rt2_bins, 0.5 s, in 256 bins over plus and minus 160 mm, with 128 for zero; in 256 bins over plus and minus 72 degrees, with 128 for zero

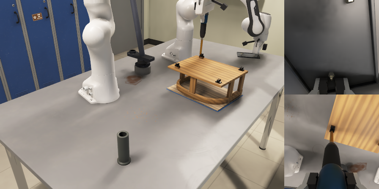R 311 124 342, 3 0 -100, 18 -98 1, 34. L 434 728 16, 0 0 -100, -14 99 0, 10. Camera 939 -1093 620, -58 67 -47, 76 65 0

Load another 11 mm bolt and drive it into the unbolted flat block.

0 127 128 135 128 128 128 254 128 128 128 128 128 128 222
